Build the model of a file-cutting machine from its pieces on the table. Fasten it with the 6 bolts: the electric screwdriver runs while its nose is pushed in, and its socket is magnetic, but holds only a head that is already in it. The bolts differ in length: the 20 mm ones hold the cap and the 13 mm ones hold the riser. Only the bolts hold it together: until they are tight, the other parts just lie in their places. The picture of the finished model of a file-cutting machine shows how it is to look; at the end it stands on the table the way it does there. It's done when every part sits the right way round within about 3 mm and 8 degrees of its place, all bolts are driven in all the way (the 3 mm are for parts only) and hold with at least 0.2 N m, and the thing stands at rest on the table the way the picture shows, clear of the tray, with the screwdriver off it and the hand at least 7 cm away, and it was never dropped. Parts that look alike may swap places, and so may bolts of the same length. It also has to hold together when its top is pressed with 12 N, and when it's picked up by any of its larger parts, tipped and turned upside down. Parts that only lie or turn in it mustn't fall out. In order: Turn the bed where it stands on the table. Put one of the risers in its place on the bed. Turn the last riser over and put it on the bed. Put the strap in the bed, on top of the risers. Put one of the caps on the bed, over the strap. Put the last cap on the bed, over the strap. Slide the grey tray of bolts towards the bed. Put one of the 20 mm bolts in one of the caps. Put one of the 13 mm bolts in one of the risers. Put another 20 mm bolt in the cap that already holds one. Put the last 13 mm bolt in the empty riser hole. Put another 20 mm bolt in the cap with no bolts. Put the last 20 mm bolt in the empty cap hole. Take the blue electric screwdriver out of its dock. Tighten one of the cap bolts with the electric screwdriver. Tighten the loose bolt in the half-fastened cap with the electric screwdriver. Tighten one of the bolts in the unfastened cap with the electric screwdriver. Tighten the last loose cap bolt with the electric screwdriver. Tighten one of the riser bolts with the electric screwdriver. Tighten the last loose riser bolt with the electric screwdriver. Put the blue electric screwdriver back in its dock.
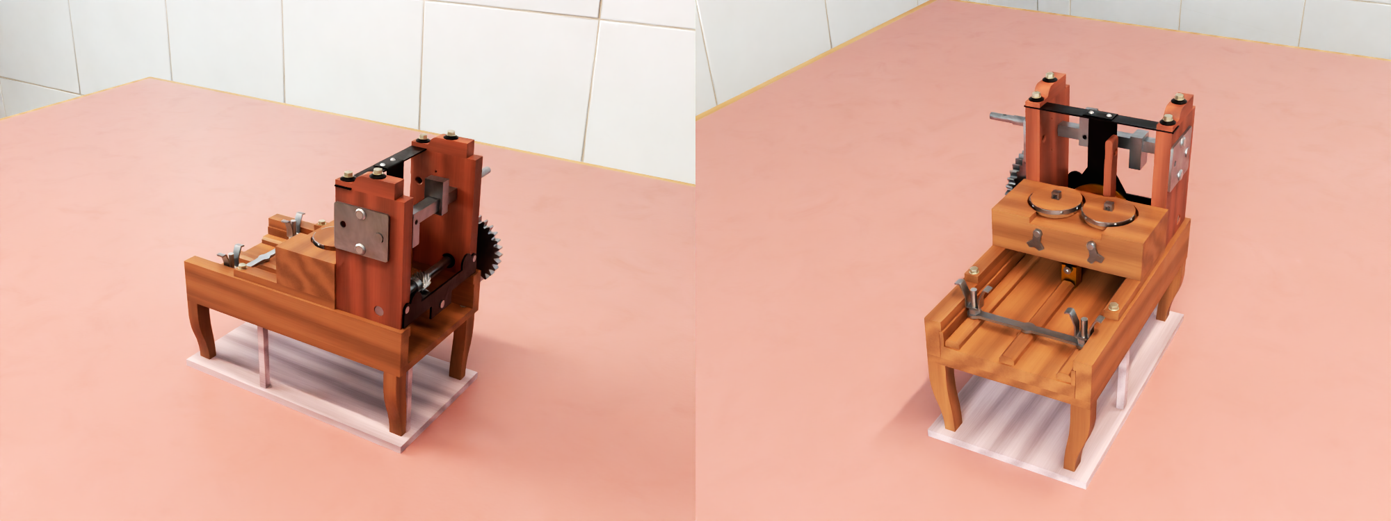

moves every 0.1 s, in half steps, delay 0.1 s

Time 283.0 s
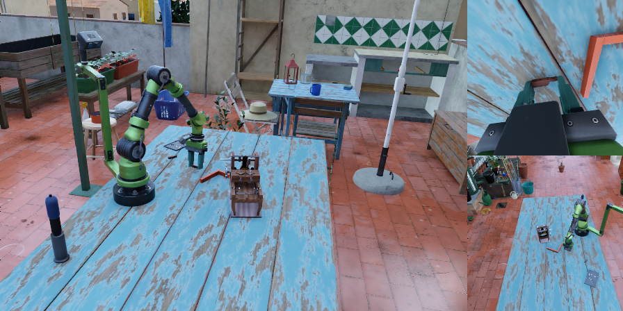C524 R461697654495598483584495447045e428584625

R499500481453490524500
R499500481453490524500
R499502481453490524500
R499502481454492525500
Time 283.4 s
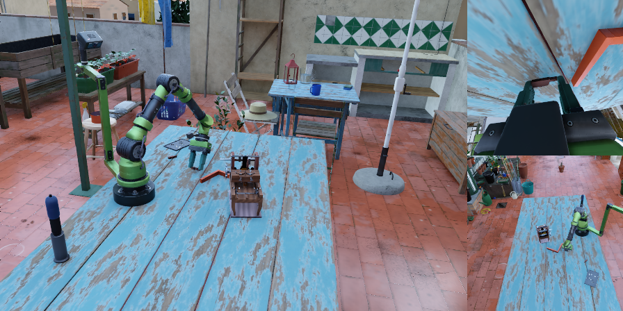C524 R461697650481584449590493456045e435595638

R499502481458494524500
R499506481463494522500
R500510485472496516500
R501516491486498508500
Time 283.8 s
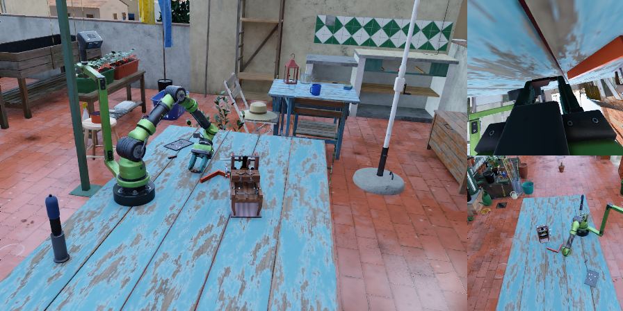C524 R461698646472559424593497463045e440609648

R498518496
R499510498
hold
hold
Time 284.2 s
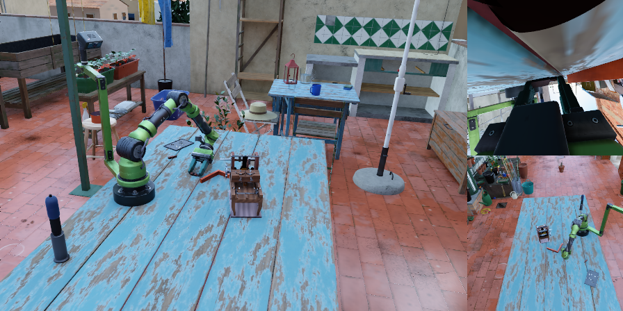C524 R460701644471553420593498464045e441614651

hold
hold
hold
R500502500500500500514
R500502500500500500513
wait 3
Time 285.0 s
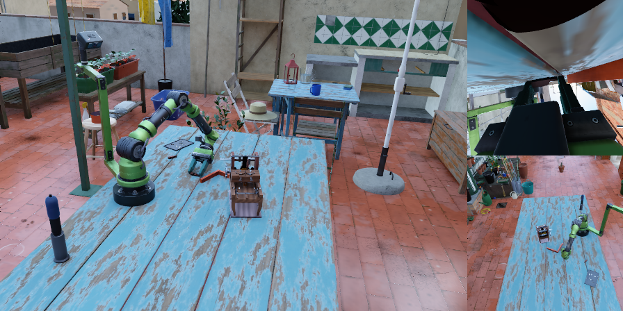C524 R461701644470553421593499464054e441614651

hold
R498500501504500498500
R498498501513500495500
R500498500525500492500
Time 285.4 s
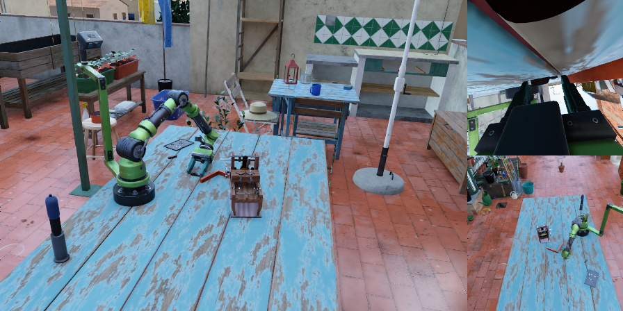C524 R460701644471555422593498464058e441614650

R501500502538500487500
R502502504547500483500
R502504504549500482500
R502506504551500483500
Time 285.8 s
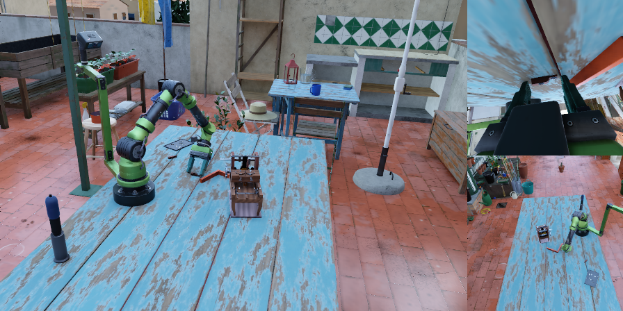C524 R461701645479579442593499464058e439600641

R502506504551498483500
R502504504551498481500
R502504506549500482500
R504504505545500483500
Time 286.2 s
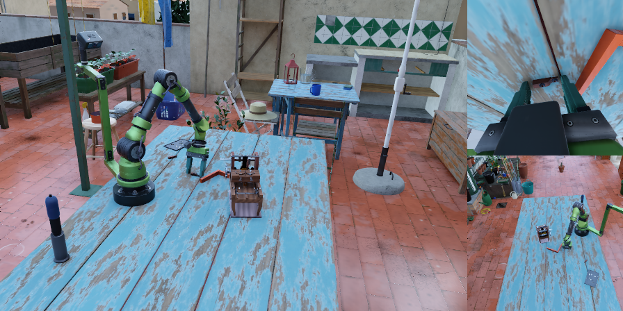C524 R461703645491597477593500464058e433587626

R502502504536498487500
R501500502522498491500
R503500501511500495500
hold
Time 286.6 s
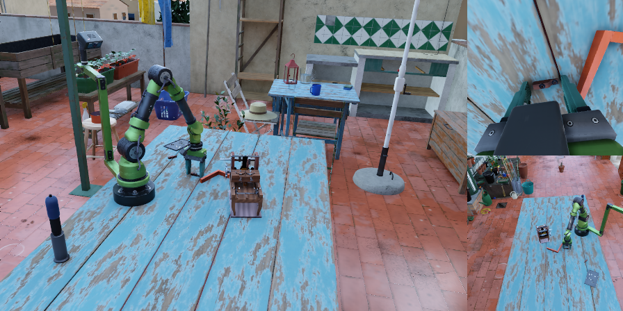C524 R461703646500600499594500465058e430581616

R500500500
hold
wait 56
R500502500
R501504502500502500460
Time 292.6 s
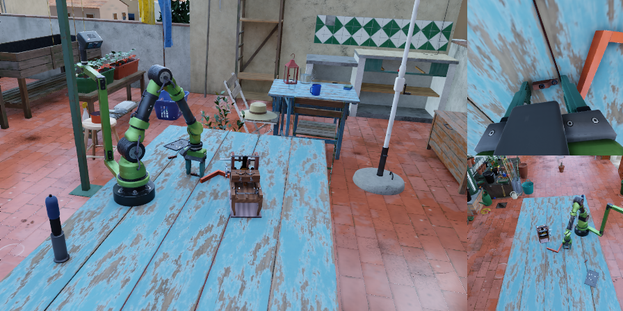C524 R461703646500600500593500464058e430581616

R501502502500502500460
R503500501500500500460
hold
R500500500500500500460
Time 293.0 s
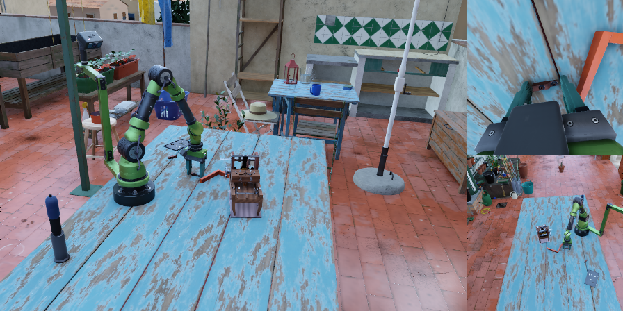C524 R461703646500600500593500464048e430581616

R500500500500500500490
R500500500500500500490
R500500500500500500490
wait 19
R500494500
R502480499
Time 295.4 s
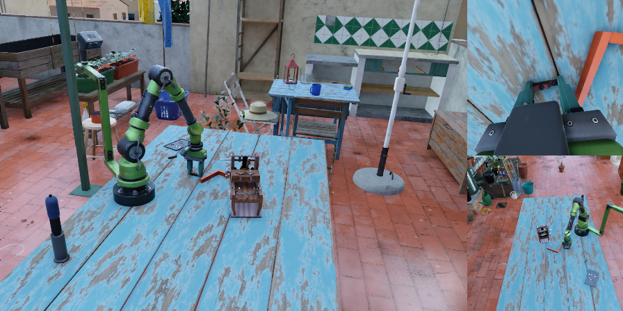C524 R461703646500600500593500464045e430581616

R507462495500502500500
R517442489500508500500
R527430482498516501500
R533424475498528501500
